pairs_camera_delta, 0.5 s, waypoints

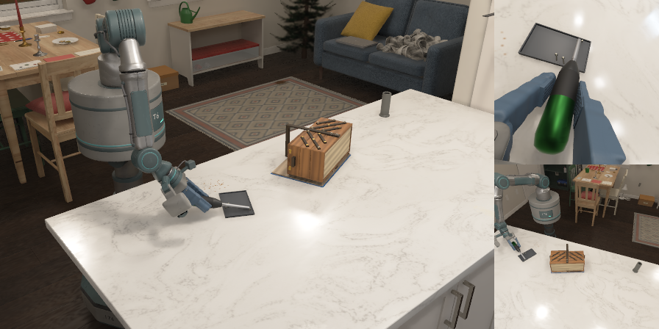R -131 132 1609, 66 60 45, 18 46 -87, 36. Base. Camera 1674, -1 -88 -47

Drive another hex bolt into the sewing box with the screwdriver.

position x=-12 y=-9 z=-7 rotation rx=-0.2 ry=-0.7 rz=+1.1 grip=-36
